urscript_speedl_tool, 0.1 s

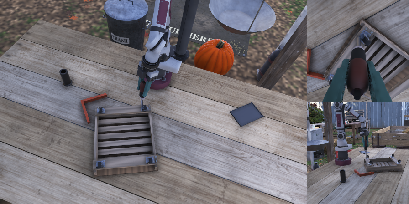R 8 788 587, -16 98 -11, 59 1 -80, 30. Camera 986, 6 83 56, 100 -7 0

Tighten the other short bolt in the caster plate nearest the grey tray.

speedl(in_tool([0.000, 0.000, 0.000, 0.00, 0.00, 0.00]), a=5)
rq_move(255)
